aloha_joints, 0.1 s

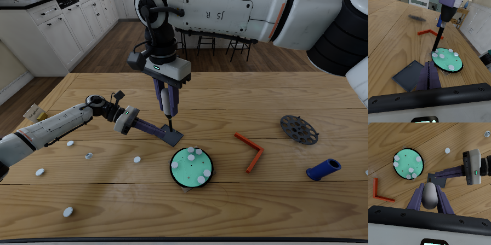R joints 104 1 -95 72 -75 90 -74, 470 49 226, 0 0 -100, 57 82 0, 33. L joints 53 42 -67 72 -50 69 -69, 479 90 78, -15 -88 -46, -93 -2 35, 2. Torso joints 339. Base. Head 0 50. Camera 147 0 544, 64 0 -77, 0 -100 0
[0.925, 0.727, -1.172, 1.256, -0.868, 1.212, -1.200, 0.01, 1.821, 0.021, -1.654, 1.262, -1.313, 1.571, -1.299, 0.26, 0.339, 0.000, 0.000, 0.000, -0.001, 0.873]

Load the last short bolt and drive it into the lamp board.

[0.823, 0.679, -1.058, 1.152, -0.782, 1.298, -1.599, 0.03, 1.820, 0.021, -1.654, 1.258, -1.311, 1.574, -1.301, 0.00, 0.339, 0.000, 0.000, 0.000, -0.001, 0.873]
